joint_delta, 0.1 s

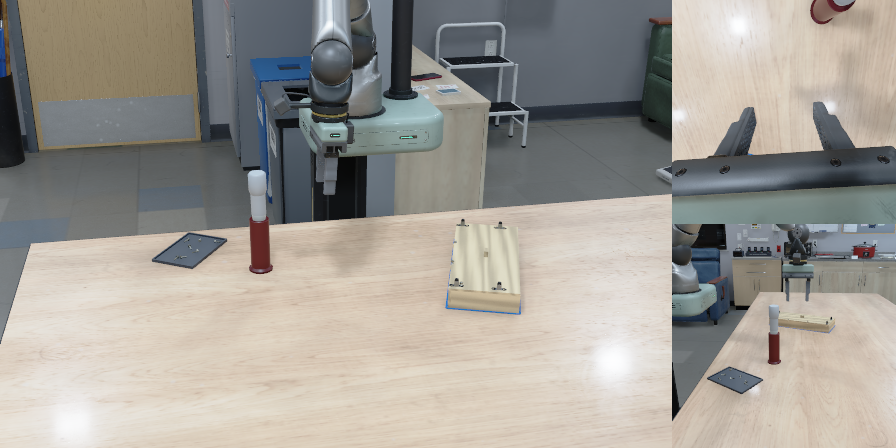R joints 23 33 9 102 -11 45 81, 543 -155 208, 1 -6 -100, -100 -3 0, 60. Torso joints 569. Base. Camera 2040 -420 771, -90 17 -39, 19 98 0

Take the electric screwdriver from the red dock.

R567474518517511511392500
